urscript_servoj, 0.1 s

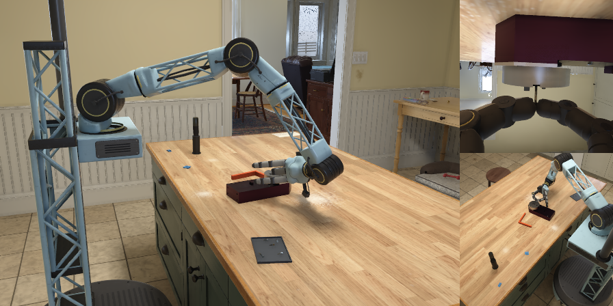R joints 20 69 -13 79 61 101 112, 703 -101 861, -12 95 -28, -99 -12 0, 0, tips 0 -13 158, 30 112 167, 0 10 160, -30 113 166. Torso joints 508. Camera -14 -1526 1362, 32 91 -26, 94 -33 0
servoj([0.3521, 1.1979, -0.2264, 1.3737, 1.0583, 1.7680, 1.9618])
rq_move(255)
set_thumb([0.000, -0.013, 0.158])
set_index([0.030, 0.112, 0.167])
set_middle([0.000, 0.010, 0.160])
set_ring([-0.030, 0.113, 0.166])
set_torso([0.508])

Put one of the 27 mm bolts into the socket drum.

servoj([0.3528, 1.1980, -0.2265, 1.3707, 1.0581, 1.7698, 1.9640])
set_thumb([0.000, -0.011, 0.157])
set_middle([0.000, 0.007, 0.159])
set_ring([-0.030, 0.113, 0.167])
